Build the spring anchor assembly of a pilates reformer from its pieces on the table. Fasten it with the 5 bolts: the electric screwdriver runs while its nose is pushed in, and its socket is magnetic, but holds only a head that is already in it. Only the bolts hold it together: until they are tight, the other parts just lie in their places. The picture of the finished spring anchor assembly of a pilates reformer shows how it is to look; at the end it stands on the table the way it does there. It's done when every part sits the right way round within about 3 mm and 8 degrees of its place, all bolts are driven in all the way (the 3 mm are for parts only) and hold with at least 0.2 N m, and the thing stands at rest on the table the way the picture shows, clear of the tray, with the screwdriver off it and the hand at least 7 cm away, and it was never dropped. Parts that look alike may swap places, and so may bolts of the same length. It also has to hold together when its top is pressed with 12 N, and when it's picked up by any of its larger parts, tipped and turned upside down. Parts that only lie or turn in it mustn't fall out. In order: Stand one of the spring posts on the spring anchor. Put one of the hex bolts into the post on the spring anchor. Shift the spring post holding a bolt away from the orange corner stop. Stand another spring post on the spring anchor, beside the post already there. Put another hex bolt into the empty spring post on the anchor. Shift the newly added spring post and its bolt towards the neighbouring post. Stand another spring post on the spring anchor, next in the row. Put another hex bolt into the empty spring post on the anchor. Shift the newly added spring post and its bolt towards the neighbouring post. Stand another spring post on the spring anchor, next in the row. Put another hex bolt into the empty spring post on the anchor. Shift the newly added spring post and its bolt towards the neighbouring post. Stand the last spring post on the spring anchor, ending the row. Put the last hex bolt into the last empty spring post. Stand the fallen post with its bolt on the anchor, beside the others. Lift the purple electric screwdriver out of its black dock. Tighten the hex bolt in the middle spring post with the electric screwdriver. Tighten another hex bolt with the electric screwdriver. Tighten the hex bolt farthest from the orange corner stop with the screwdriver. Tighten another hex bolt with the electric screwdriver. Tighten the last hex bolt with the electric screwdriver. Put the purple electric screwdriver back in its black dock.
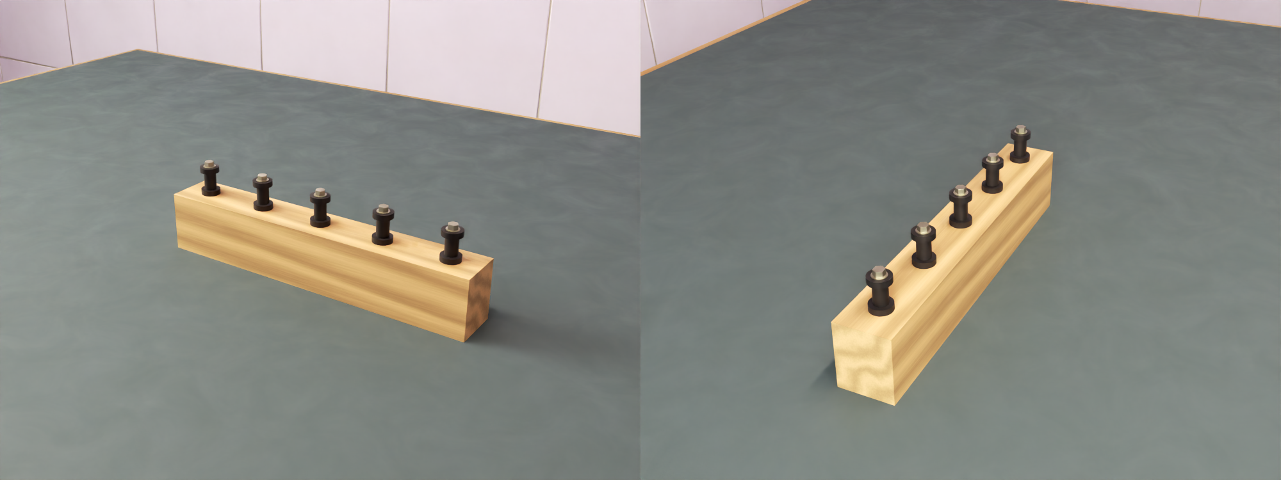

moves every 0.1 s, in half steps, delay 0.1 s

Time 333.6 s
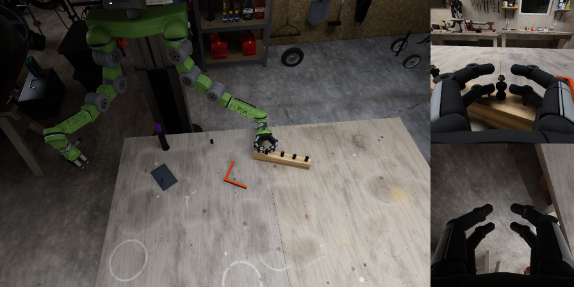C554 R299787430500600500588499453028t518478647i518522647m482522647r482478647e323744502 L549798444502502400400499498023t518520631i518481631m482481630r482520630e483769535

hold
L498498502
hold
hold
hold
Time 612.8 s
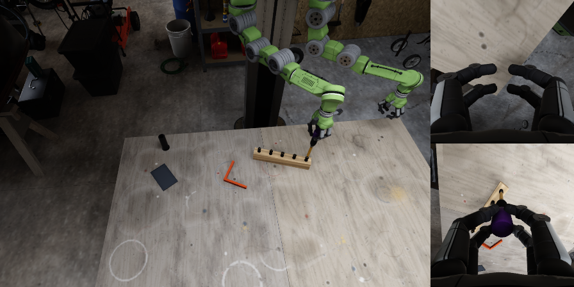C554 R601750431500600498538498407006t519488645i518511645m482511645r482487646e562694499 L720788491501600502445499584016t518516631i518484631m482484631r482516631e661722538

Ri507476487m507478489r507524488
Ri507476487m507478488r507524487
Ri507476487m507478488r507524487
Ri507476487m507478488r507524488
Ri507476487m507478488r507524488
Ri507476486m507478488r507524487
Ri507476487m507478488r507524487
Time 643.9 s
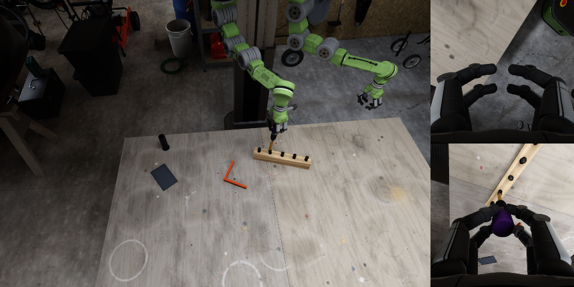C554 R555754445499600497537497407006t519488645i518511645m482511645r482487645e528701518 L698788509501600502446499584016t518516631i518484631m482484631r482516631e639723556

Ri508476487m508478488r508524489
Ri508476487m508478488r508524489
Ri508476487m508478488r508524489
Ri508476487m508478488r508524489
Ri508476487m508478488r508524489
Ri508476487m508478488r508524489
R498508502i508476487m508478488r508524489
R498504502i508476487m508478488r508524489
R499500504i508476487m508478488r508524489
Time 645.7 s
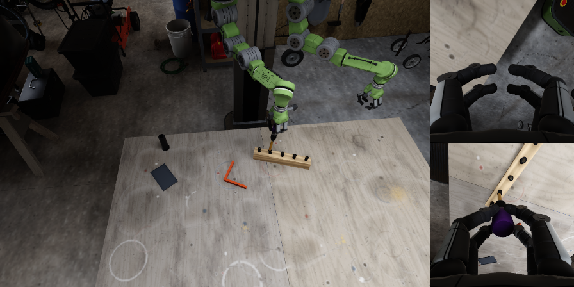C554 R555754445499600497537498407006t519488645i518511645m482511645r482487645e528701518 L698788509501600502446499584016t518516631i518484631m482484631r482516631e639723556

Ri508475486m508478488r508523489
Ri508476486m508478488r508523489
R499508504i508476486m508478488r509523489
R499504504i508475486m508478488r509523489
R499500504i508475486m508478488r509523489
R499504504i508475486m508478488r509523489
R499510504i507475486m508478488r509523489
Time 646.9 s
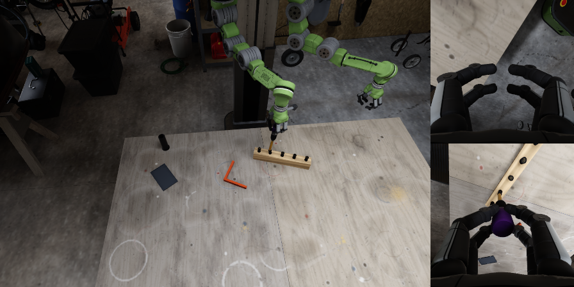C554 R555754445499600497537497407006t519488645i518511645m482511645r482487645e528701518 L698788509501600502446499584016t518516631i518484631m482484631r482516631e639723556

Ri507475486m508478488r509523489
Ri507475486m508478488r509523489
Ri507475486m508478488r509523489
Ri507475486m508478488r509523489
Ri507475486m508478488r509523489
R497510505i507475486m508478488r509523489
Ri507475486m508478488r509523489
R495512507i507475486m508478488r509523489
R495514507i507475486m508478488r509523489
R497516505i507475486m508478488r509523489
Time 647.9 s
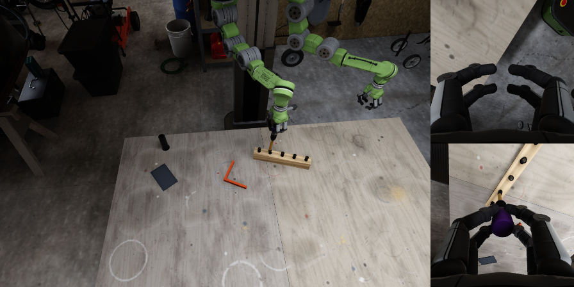C554 R555754446499600497537497407006t519488645i518511645m482511645r482487645e528701518 L698788509501600502446499584016t518516631i518484631m482484631r482516631e639723556

R497518505i507475486m508478488r509523489
Ri507475486m508478488r509523489
R498518502i507475486m508478488r509523489e500518498
R498518502i507475486m508478488r509523489
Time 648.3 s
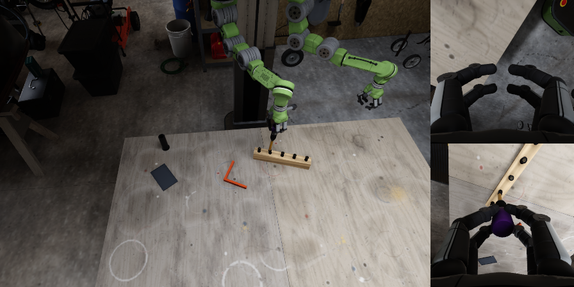C554 R555754446499600496537497407006t519488645i518511645m482511645r482487645e528702518 L698787509501600502446499584016t518516631i518484631m482484631r482516631e639723556

Ri507475486m508478488r509523489
R497520505t500514493i500477488m500478489r500524489
hold
hold
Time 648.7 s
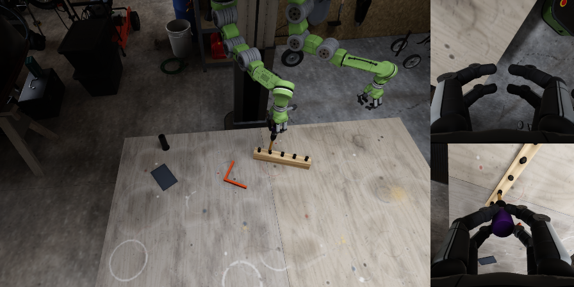C554 R555754446499600496537497407006t519489645i518511645m482511645r482487645e528703518 L698788509501600502446499584016t518516631i518484631m482484631r482516631e639723556

Rt499513494
R497520505
hold
R497522505
hold
hold
R497524505
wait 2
R497526507
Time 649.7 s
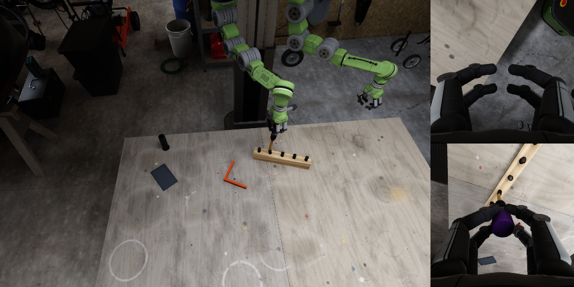C554 R555754445499600496537496407006t520489644i518511645m482511645r482487645e528703518 L698788509501600502446499584016t518516631i518484631m482484631r482516631e639723556

hold
hold
R497526505
hold
R497528505
hold
hold
R495528507
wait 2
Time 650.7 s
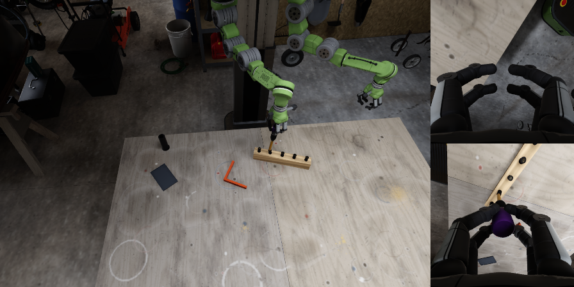C554 R555754445499600496537496407006t520489644i518511645m482511645r482487645e528703518 L698787509501600502446499584016t518516631i518484631m482484631r482516631e639723556

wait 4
R497522505
R495502505
R495482503
R497482503
R497490503
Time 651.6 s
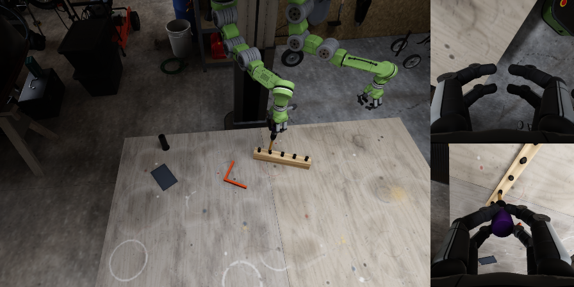C554 R555753446499600497537497407006t520489645i518511645m482510645r482487645e528702518 L698788509501600502446499584016t518516631i518484631m482484631r482516631e639723556

hold
hold
hold
hold
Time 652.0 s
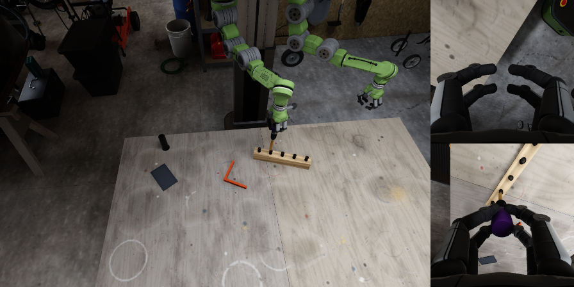C554 R555752446500600497537497407006t520489645i518511645m482510645r482487645e528701518 L698787509501600502446499584016t518516631i518484631m482484631r482516631e639723557

R498498502
hold
hold
hold
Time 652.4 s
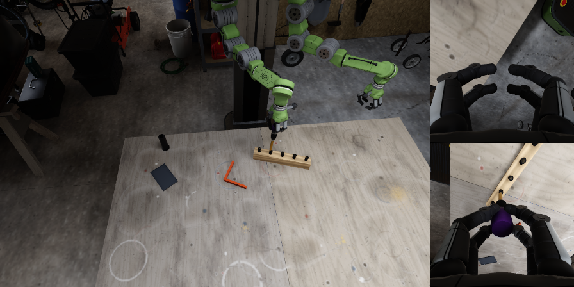C554 R555752445500600497537497407006t520489645i518511645m482510645r482487645e528701518 L698788509501600502446499584016t518516631i518484631m482484631r482516631e639723556

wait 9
Rr500525488
hold
hold
Ri500477489
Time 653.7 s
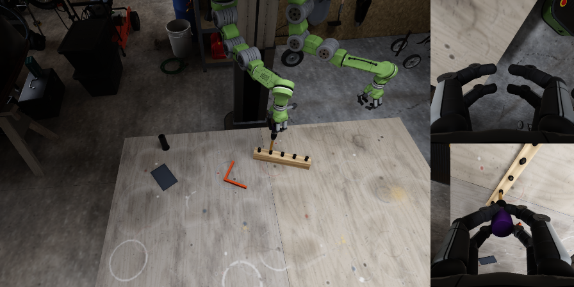C554 R555752446500600497537497407006t520489645i518511645m482510645r482487646e528701518 L698788509501600502446499584016t518516631i518484631m482484631r482516631e639723556

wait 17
Rr500525487
R500498502
R504498501
hold
hold
R497496505
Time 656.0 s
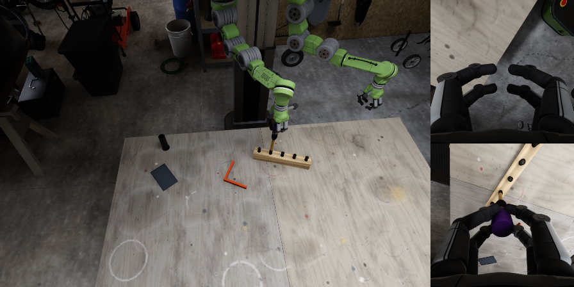C554 R556752445500600497537497407006t520489645i518511646m482510645r482487646e528701518 L698788509501600502446499584016t518516631i518484631m482484631r482516631e639723556

hold
hold
hold
hold
hold
hold
hold
Rm500478488
hold
Ri500478489
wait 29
R497498503
R498502502
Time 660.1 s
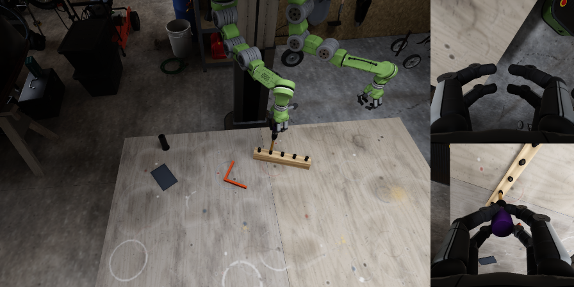C554 R556752445500600497537497407006t520489645i518511646m482510645r482487646e528701518 L698788509501600502446499584016t518516631i518484631m482484631r482516631e639723556

R498506502
R497508505
R495512505
R497516505r500526486
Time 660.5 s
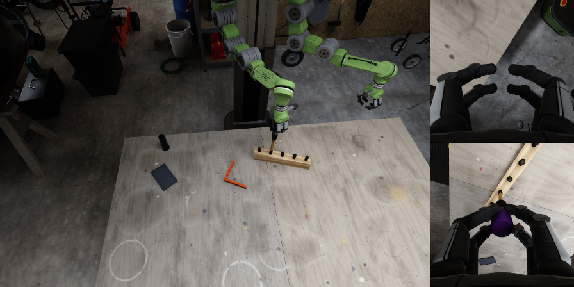C554 R556753445500600497537497407006t520489645i518511645m482510645r482487646e528701518 L698788509501600502446499584016t518516631i518484631m482484631r482516631e639723556

R497516503
hold
hold
hold
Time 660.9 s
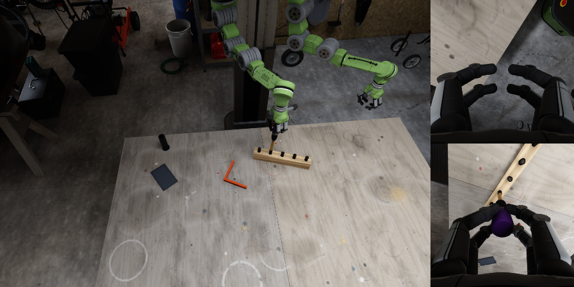C554 R556754445500600496537497407006t520489645i518511645m482510645r482487645e528702518 L698788509501600502446499584016t518516631i518484631m482484631r482516631e639723556

hold
hold
hold
hold
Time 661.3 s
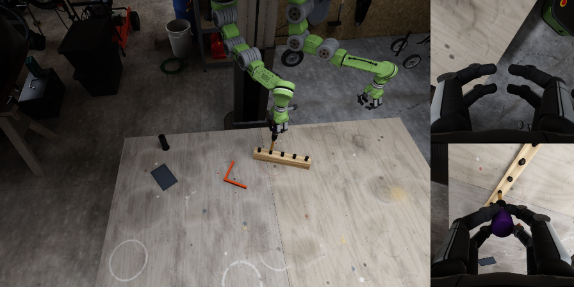C554 R556754445500600497537497407006t520489645i518511645m482510645r482487645e528702518 L698788509501600502446499584016t518516631i518484631m482484631r482516631e639723556

hold
hold
R497502505
R497498505
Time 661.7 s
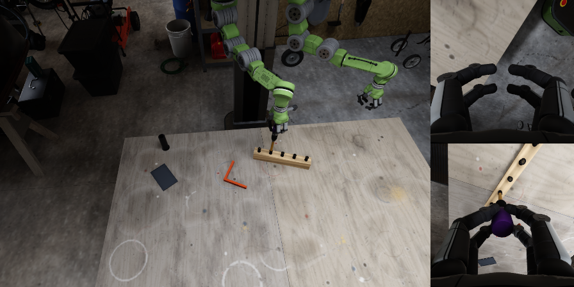C554 R556754445500600497537497407006t520489645i518511645m482510645r482487645e528702518 L698788509501600502446499584016t518516631i518484631m482484631r482516631e639723556

hold
R499504504
R499506504
R497506505
R497506503
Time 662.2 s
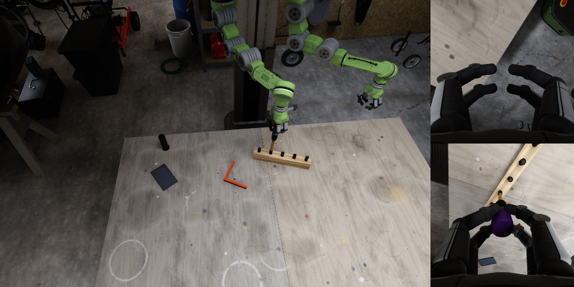C554 R556754445500600497537497407006t520489645i518511645m482510645r482487645e528702518 L698788509501600502446499584016t518516631i518484631m482484631r482516631e639723556

hold
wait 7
R497506505
R497508505
R497510505
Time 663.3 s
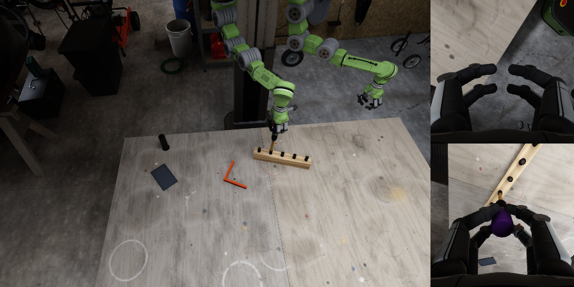C554 R556754445500600497537497407006t520489645i518511645m482510645r482487645e528702518 L698788509501600502446499584016t518516631i518484631m482484631r482516631e639723556

R499512504
R498512502
hold
R497510505
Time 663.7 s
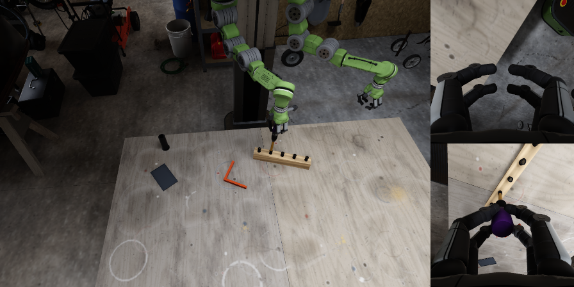C554 R556755445500600497537497407006t520489645i518511645m482510645r482487645e528703518 L698788509501600502446499584016t518516631i518484631m482484631r482516631e639723556

R497510505
R497512505
hold
hold
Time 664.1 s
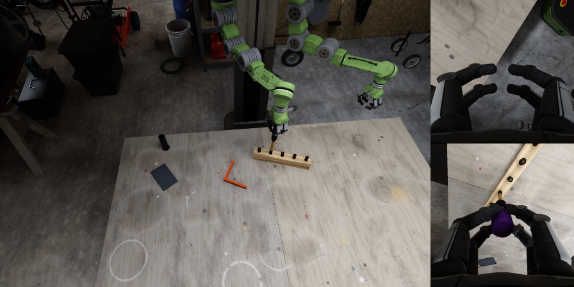C554 R556755445500600497537497407006t520489645i518511645m482510645r482487645e528703518 L698788509501600502446499584016t518516631i518484631m482484631r482516631e639723556

hold
R497512505
hold
hold
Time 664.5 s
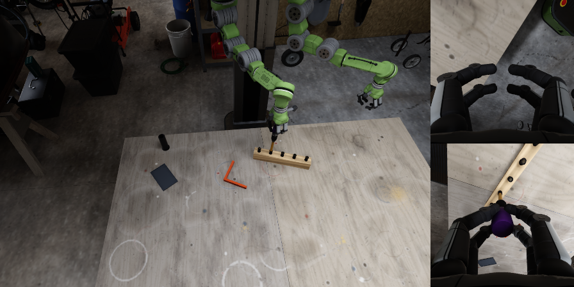C554 R556756445500600497537497407006t520489645i518511645m482510645r482487645e528703518 L698788509501600502446499584016t518516631i518484631m482484631r482516631e639723556

hold
hold
hold
R497510503
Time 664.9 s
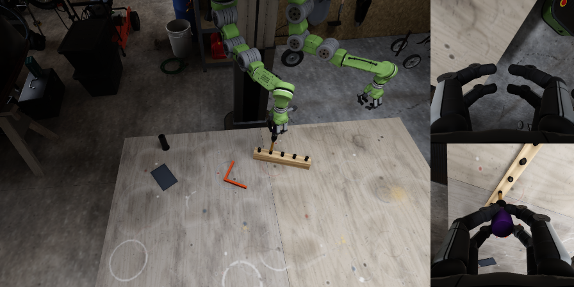C554 R556756445500600496537497407006t520489645i518511645m482510645r482487645e528703518 L698788509501600502446499584016t518516631i518484631m482484631r482516631e639723556

R497512503
hold
hold
R497510505
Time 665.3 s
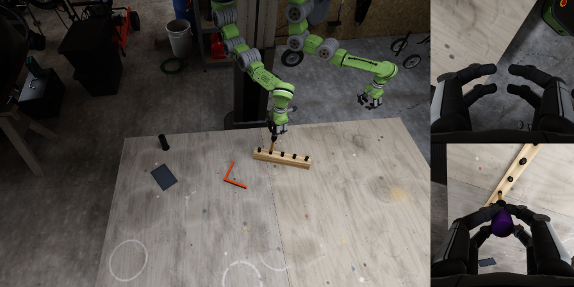C554 R556756445500600496537497407006t520489645i518511645m482510645r482487645e528703518 L698788509501600502446499584016t518516631i518484631m482484631r482516631e639723556

hold
R499512504
hold
hold
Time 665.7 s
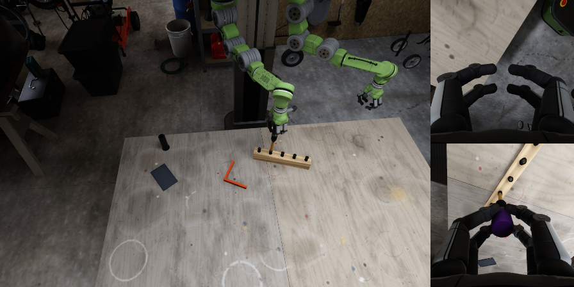C554 R556756445500600496537497407006t520489645i518511646m482510645r482487645e528703518 L698788509501600502446499584016t518516631i518484631m482484631r482516631e639723556

R497514505
hold
hold
hold
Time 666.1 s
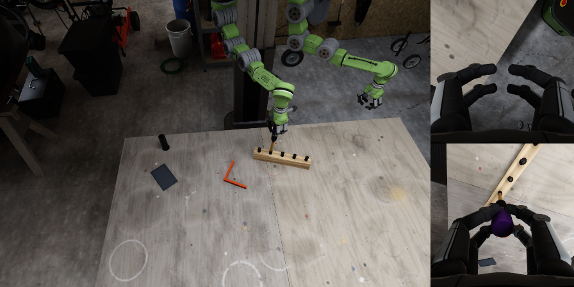C554 R556756445500600496537497407006t520489645i518511646m482510645r482487645e528703518 L698788509501600502446499584016t518516631i518484631m482484631r482516631e639723556

hold
hold
hold
hold
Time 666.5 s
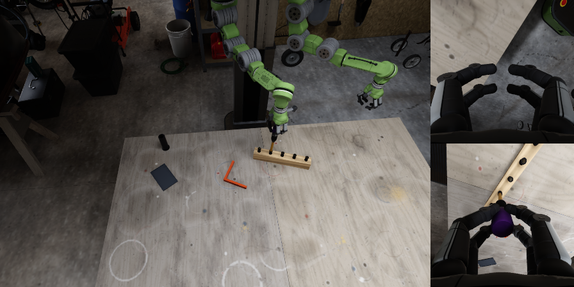C554 R556756445500600496537497407006t520489645i518511645m482510645r482487645e528703518 L698788509501600502446499584016t518516631i518484631m482484631r482516631e639723556

hold
hold
R501510504500500502500
R503506505501500504500t498512495
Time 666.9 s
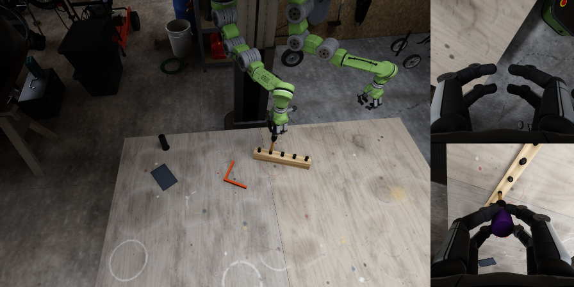C554 R556756445500600496537497407006t520489645i518511645m482510645r482487645e528703518 L698788509501600502446499584016t518516631i518484631m482484631r482516631e639723556

R503506505501500504500
R501506506
R499492506
R497474505
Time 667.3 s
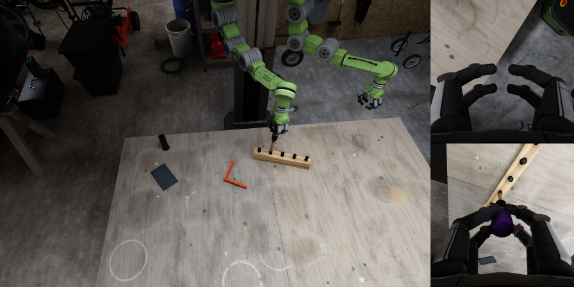C554 R557756445497600496537498407006t520489645i518511646m482510645r482487645e529703518 L698788509501600502446499584016t518516631i518484631m482484631r482516631e639723556

R497474505
R498476502t498513494
R499484506
R499480504
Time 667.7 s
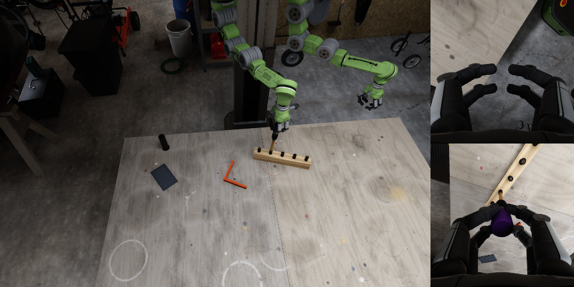C554 R556752446497600497537498407006t520489645i518511646m482510645r482487645e529700518 L698788509501600502446499584016t518516631i518484631m482484631r482516631e639723556

R498480502
hold
hold
hold
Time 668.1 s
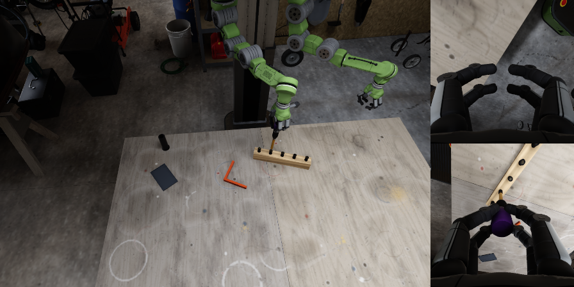C554 R557750446497600497537498407006t520489645i518511646m482510645r482487645e530698518 L698788509501600502446499584016t518516631i518484631m482484631r482516631e639723556

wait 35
Rm501479489
hold
hold
hold
hold
hold
hold
hold
hold
hold
R489494507
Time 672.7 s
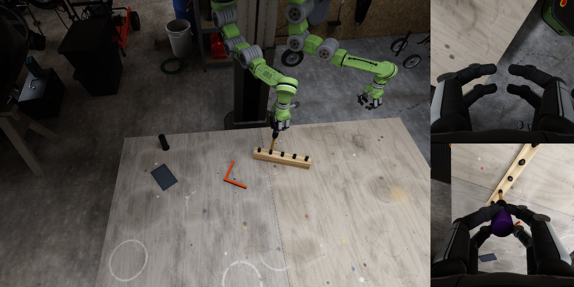C554 R557750446497600497537498407006t520489645i518511646m482510645r482488645e530699518 L698788509501600502446499584016t518516631i518484631m482484631r482516631e639723556

R477488509500500498500
R458488514i501478490
R442492517499500496500e467526516
R435500521499500496500
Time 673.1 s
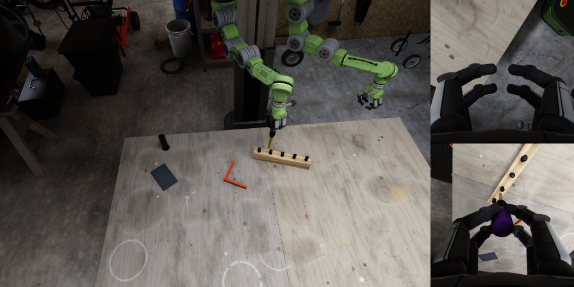C554 R551748447498600496537497407006t520489645i518511646m482510645r482488645e527700520 L698788509501600502446499584016t518516631i518484631m482484631r482516631e639723556

R437502522499500496500
R451504517
R470514511
R487514507
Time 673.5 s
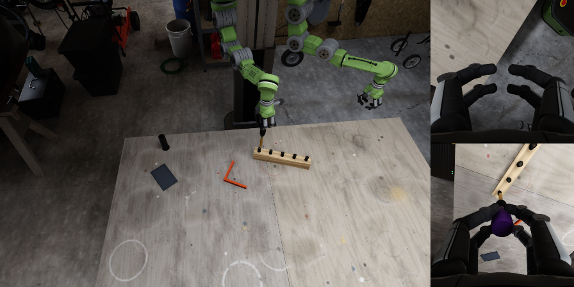C554 R540750450501600495537495407006t520489645i518511646m482510645r482488645e520706525 L698787509501600502446499584016t518516631i518484631m482484631r482516631e639724556

hold
hold
hold
R497498503500500498500
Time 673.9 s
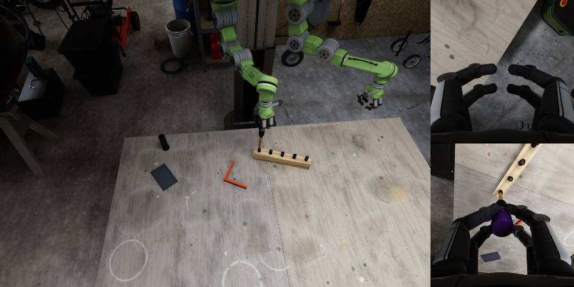C554 R540751451501600496537496407006t520489645i518511646m482510645r482488645e519707525 L698788509501600502446499584016t518516631i518484631m482484631r482516631e639724556

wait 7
R497496503
hold
hold
hold
